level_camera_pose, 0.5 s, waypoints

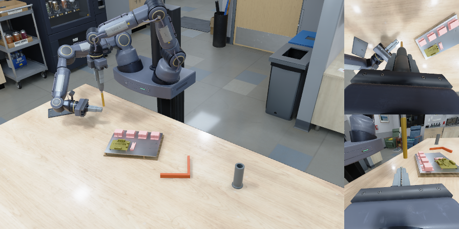R -404 908 1458, 99 13 -3, -4 0 -100, 2. L -376 720 1441, -2 100 0, 69 1 -73, 31. Base. Camera 1007, -1 54 84, 100 2 0
R399727615599513497496500400002 L406680610498600500569501427031 B500500500

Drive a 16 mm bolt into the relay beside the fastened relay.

R399727615599513497496501400000 L401676615498600499568501427000
